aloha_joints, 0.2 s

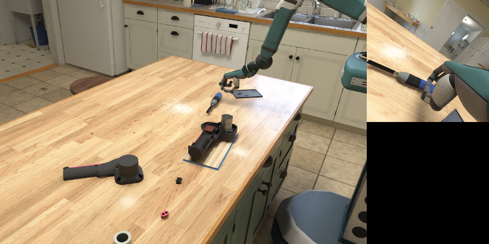R joints -7 57 109 -34 13, 631 89 56, 18 16 -97, 98 -7 17, 0, tips 18 40 106, 20 53 108, 7 45 63. Torso joints 698. Base. Camera 85 1429 653, 44 -76 -47, -85 -52 4
[-0.115, 1.000, 1.906, -0.596, 0.225, 0.00, 0.018, 0.040, 0.106, 0.020, 0.053, 0.108, 0.007, 0.045, 0.063, 0.698, 0.000, 0.000, 0.000]

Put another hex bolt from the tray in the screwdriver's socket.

[-0.207, 1.031, 1.902, -0.697, 0.234, 0.00, 0.019, 0.045, 0.103, 0.020, 0.048, 0.105, 0.007, 0.045, 0.063, 0.698, 0.000, 0.000, 0.000]
